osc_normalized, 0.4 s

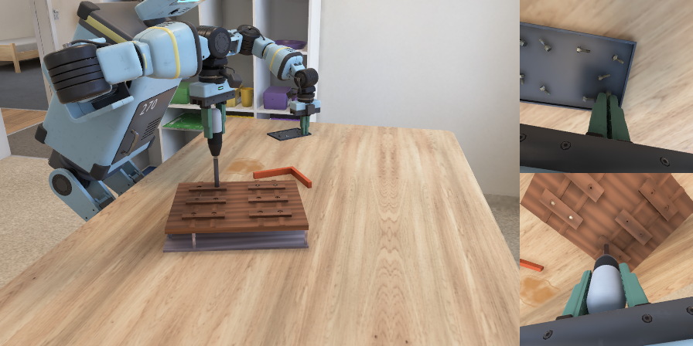R 407 -276 974, 0 -1 -100, -34 -94 1, 36. L 518 424 775, 0 0 -100, 75 66 0, 2. Base. Camera 779 -1251 1286, -24 89 -38, 97 25 -1

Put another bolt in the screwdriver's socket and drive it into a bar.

[0.000, -0.001, 0.078, 0.000, 0.000, 0.000, 0.99, 0.000, -0.025, 0.143, -0.044, 0.008, -0.098, 0.90, 0.000, 0.000, 0.000]
